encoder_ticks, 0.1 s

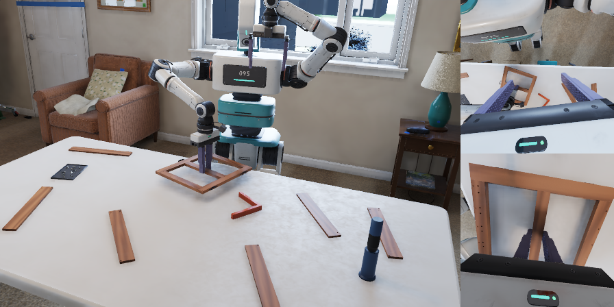R joints 99 21 -116 89 -80 67 2, 482 -90 52, 0 0 -100, 89 -46 0, 28. L joints 134 31 -75 99 -42 115 -95, 281 118 462, 0 -1 -100, 0 100 -1, 128. Torso joints 320. Base. Camera 2025 334 767, -91 -19 -37, -21 98 3
3176,2282,725,3059,1137,2813,2069,28,3573,2398,1192,3178,1572,3356,971,128,320,0,0,2048

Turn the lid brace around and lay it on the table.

3164,2280,731,3076,1121,2813,1954,14,3573,2399,1192,3178,1571,3356,971,128,320,0,0,2048
